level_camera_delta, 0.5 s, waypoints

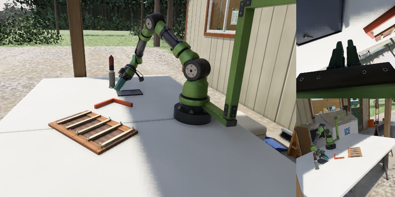R -168 335 1132, -50 68 -54, 47 -31 -83, 12. Camera 382, 1 33 94, 100 -2 0

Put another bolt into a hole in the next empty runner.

R509511562521473530500
